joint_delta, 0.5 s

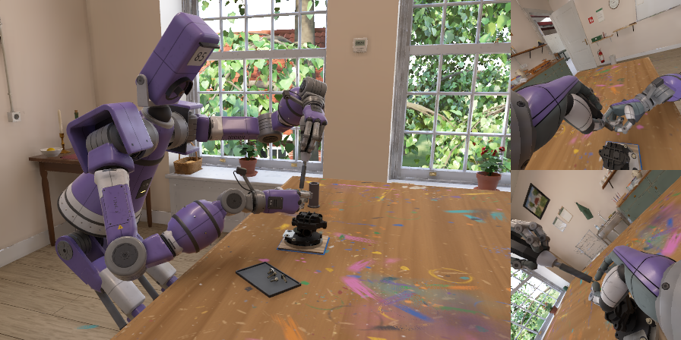R joints 57 29 -38 119 15 -32 110, 552 34 928, 26 96 -10, 97 -26 0, 0, tips 18 37 106, 19 57 107, 6 43 67, -10 41 59. L joints 116 39 -54 88 106 -76 -7, 551 61 1053, -13 -30 -94, -49 85 -20, 20, tips 14 -29 124, 24 -62 125, 6 -67 124, -10 -44 56. Torso joints 318. Base. Camera 816 -1068 1256, -34 91 -22, 94 34 -1

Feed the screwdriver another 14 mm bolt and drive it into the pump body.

R527586497543576415499500t500499500i500500500m500499505r500499506 L464645540703487576528481t501469488i499504499m499524487r500501500 T497 B500500500
